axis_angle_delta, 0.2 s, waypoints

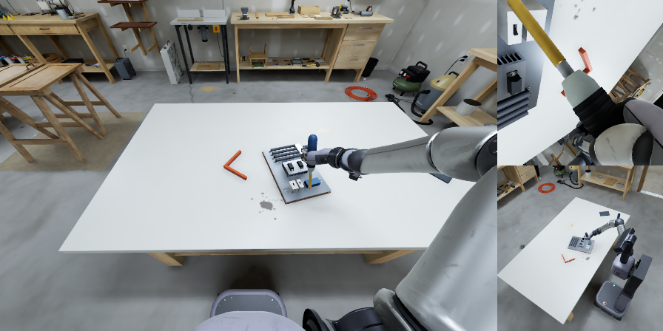R 585 -231 951, 93 -3 -37, -10 94 -32, 0, tips 14 55 98, 17 60 105, 4 32 102, -10 44 100. Base. Head 0 50. Camera 129 -2 1406, 65 0 -76, 0 -100 0

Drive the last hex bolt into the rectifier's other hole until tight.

position: 1.0 -0.2 0.4; rotation: 0.52 -0.85 0.00 2.0; thumb: 0.2 1.1 -0.7; index: 0.0 -0.6 -0.1; middle: 0.1 -0.4 -0.2; ring: 0.0 0.1 0.1
base: 0.0 0.0 0.0
